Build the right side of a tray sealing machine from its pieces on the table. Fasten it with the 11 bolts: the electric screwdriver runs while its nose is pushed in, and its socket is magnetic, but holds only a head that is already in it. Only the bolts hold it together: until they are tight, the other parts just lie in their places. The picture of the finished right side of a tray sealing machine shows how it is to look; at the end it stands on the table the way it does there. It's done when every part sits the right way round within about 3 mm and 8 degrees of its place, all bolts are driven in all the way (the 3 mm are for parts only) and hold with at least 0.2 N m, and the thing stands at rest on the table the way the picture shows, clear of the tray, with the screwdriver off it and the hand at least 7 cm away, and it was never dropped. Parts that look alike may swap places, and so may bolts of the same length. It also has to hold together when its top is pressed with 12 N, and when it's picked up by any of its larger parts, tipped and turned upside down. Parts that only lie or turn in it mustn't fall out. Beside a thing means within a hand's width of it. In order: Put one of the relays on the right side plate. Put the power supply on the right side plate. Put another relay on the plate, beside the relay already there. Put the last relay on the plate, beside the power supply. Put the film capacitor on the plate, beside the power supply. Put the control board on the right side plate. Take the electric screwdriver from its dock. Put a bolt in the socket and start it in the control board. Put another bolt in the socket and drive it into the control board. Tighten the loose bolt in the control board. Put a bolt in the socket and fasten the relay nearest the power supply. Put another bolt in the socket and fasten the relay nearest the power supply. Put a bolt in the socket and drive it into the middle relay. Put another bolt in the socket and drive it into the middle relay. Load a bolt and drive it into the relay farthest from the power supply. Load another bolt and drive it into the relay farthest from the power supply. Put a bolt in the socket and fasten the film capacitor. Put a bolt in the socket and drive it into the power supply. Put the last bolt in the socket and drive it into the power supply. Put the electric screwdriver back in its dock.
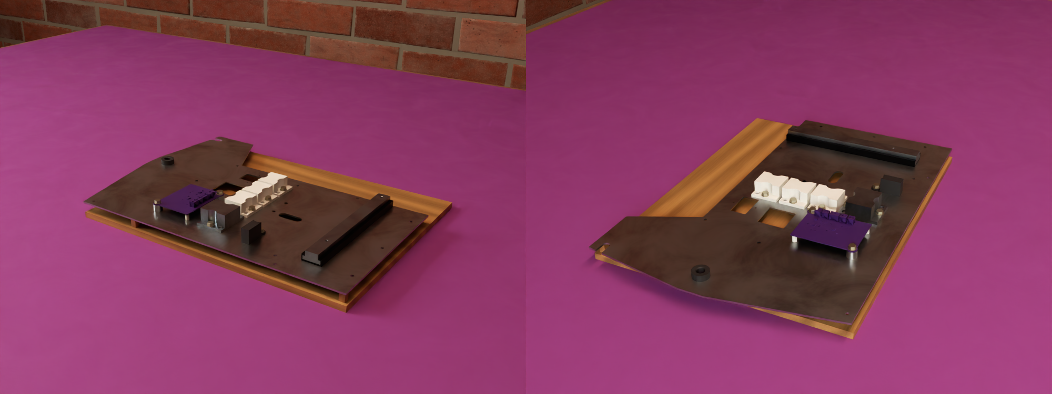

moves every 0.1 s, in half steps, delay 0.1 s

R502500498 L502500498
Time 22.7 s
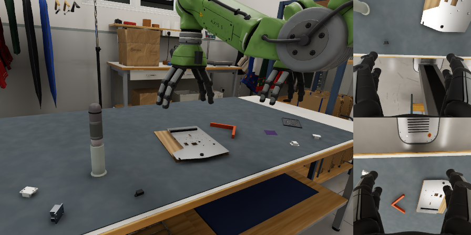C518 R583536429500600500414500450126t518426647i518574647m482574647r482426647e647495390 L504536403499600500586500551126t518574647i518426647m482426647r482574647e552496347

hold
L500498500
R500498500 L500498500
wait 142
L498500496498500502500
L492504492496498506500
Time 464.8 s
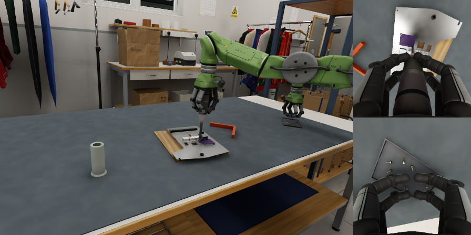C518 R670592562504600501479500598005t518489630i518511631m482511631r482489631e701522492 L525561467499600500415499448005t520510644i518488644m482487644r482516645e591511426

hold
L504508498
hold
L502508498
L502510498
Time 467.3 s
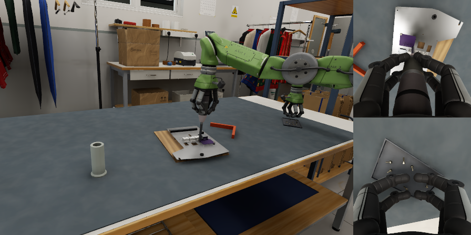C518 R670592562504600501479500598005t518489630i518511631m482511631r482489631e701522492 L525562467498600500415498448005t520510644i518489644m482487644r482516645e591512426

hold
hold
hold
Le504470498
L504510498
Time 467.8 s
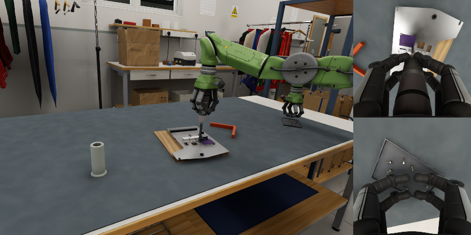C518 R670592562504600501479500598005t518489630i518511631m482511631r482489631e701522492 L525562467498600500415498448005t520510644i518488644m482488644r482516645e591512426

hold
Lm500524487
Lm500522488
L502510496
hold
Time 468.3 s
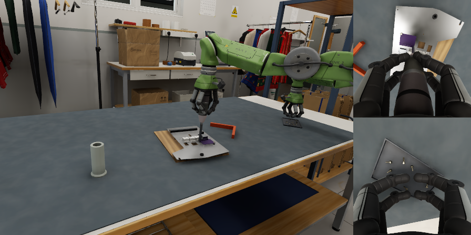C518 R670592562504600501479500598005t518489630i518511631m482511631r482489631e701520492 L525562467498600500415499447004t522509643i518488644m482490644r482516645e592508426

hold
hold
L502508498
L502502498
L502490496
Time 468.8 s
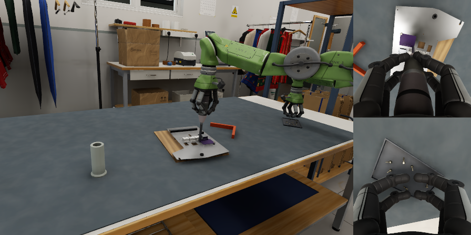C518 R670592562504600501479500598005t518489630i518511631m482511631r482489631e701520492 L525562467498600500415499448004t522509643i518488644m482490644r482516645e592508426

L502474498
L502466498
L502460498
L504474498
hold
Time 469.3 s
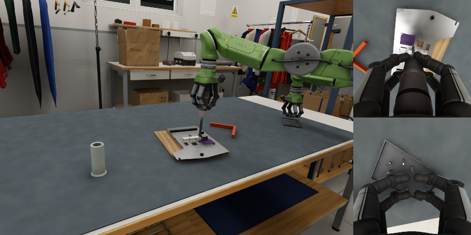C518 R670592562504600501479500598005t518489630i518511631m482511631r482489631e701520492 L525556467499600500415499448004t522509643i518488644m482490644r482516645e592505426

L502494500
hold
hold
hold
L506494498
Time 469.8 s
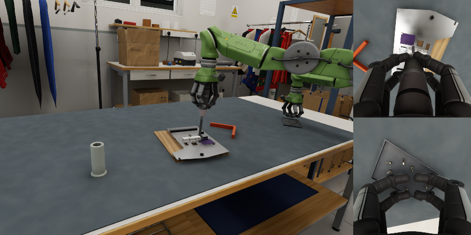C518 R670592562504600501479500598005t518489630i518511631m482511631r482489631e701520492 L525556467499600500415499448004t522509643i518488644m482490644r482516645e591504426

L518492493
L532490489
L551490482502502498500
L567490477502502496500
L557494479502500496500
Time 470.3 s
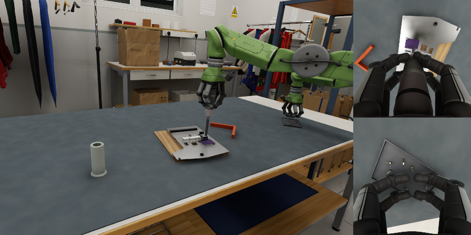C518 R670592562504600501479500598005t518489630i518511631m482511631r482489631e701520492 L533554464499600500414500448004t522509643i518488644m482490644r482516645e597505423

L533498487
L514500493
hold
hold
hold
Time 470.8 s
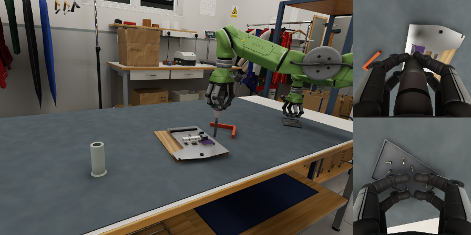C518 R670592562504600501479500598005t518489630i518511631m482511631r482489631e701520492 L539555462501600501415501448004t522509643i518488644m482490644r482516645e603507420

hold
hold
L504496498
hold
hold
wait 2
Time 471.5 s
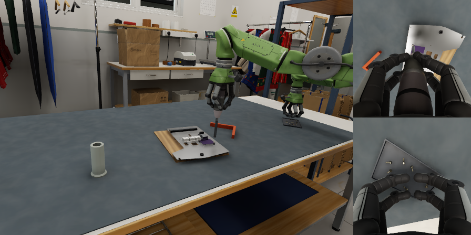C518 R670592562504600501479500598005t518489630i518511631m482511631r482489631e701520492 L539555462501600501415501448004t522509643i518488644m482490644r482516645e603507420

L504500498
L504506500
L504510500
L504510502
L506510502
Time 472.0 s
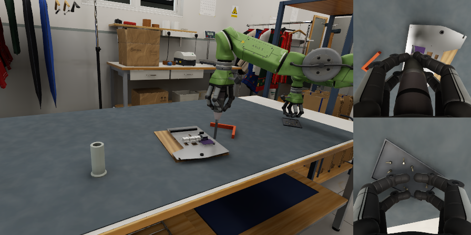C518 R670592562504600501479500598005t518489630i518511631m482511631r482489631e701520492 L540557462501600501415501448004t522509643i518488644m482490644r482516645e603508420

L506506500
L504502498
hold
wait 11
L500496500
hold
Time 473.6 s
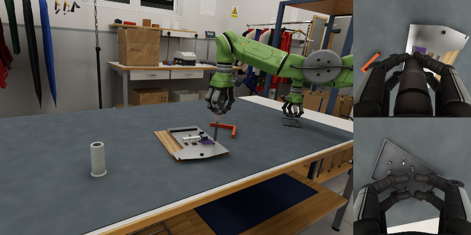C518 R670592562504600501479500598005t518489630i518511631m482511631r482489631e701520492 L540559462501600501415501448004t522509643i518488644m482490644r482516645e604509420

L502496498
hold
hold
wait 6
L502500498
L502506498
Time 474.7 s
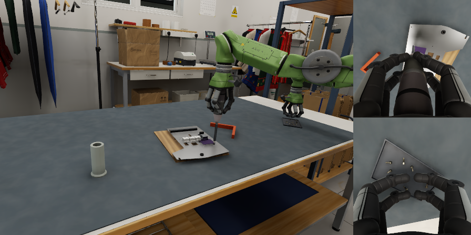C518 R670592562504600501479500598005t518489630i518511631m482511631r482489631e701520492 L540559463501600501415501448004t522509643i518488644m482490644r482516645e604509420

L502510500
L504512500
L504512498
L502510498
hold
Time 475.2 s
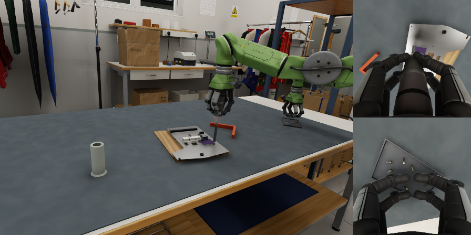C518 R670592562504600501479500598005t518489630i518511631m482511631r482489631e701520492 L540561463500600501415501448004t522509643i518488644m482490644r482516645e604510420

hold
hold
hold
Le500496500
L504508498
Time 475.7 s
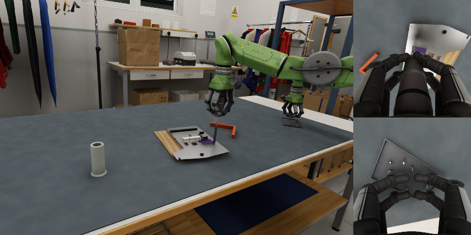C518 R670592562504600501479500598005t518489630i518511631m482511631r482489631e701520492 L540561463501600501415501448004t522509643i518488644m482490644r482516645e604510420

hold
L504510498
L502510498
L502510498
L502510498
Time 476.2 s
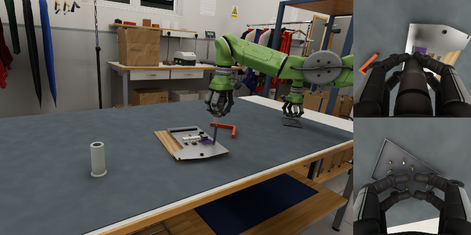C518 R670592562504600501479500598005t518489630i518511631m482511631r482489631e701520492 L540561463500600501415501448004t522508643i518488644m482490644r482516645e604509420

L504512498
hold
hold
L502512496
hold
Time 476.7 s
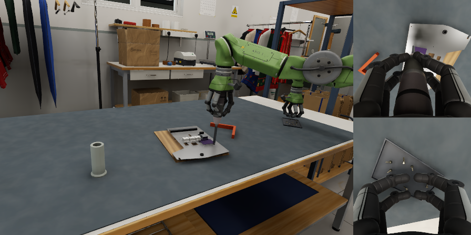C518 R670592562504600501479500598005t518489630i518511631m482511631r482489631e701520492 L540562463500600501415501448004t522508643i518488644m482490644r482516645e604510420

hold
L504512498
hold
hold
hold
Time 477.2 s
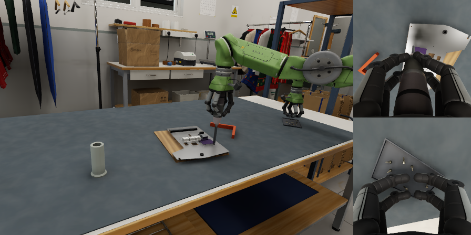C518 R670592562504600501479500598005t518489630i518511631m482511631r482489631e701520492 L540562463500600501415501448004t522508643i518488644m482490644r482516645e604510420

L502512498
hold
hold
hold
L504512496
